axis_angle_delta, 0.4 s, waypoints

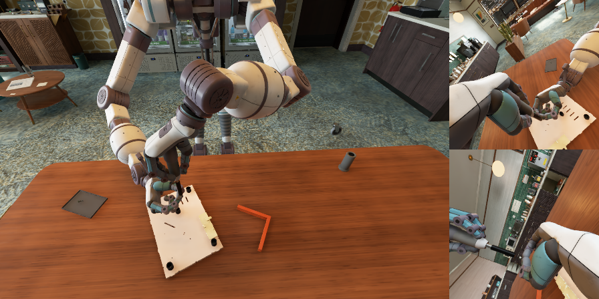R 740 -86 935, 25 95 21, 97 -24 -7, 0, tips 24 51 133, 28 67 135, 9 56 79. L 749 -83 1076, 4 7 -100, -26 96 5, 17, tips 23 -38 152, 34 -81 154, 8 -70 152. Base. Camera 1112 38 1487, -73 3 -68, 5 100 -2

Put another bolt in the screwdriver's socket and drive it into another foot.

right position: 0.0 0.0 0.1; thumb: 0.1 0.8 -0.5; index: 0.1 -0.7 -0.3; middle: 0.0 -0.1 0.1
left position: -0.5 -0.4 -0.9; rotation: 0.02 -0.16 -0.99 0.1; gripper: 0.2; thumb: 0.3 -3.0 -1.1; index: -0.4 2.1 -0.8; middle: 0.1 0.7 -0.3
base: 0.0 0.0 0.0
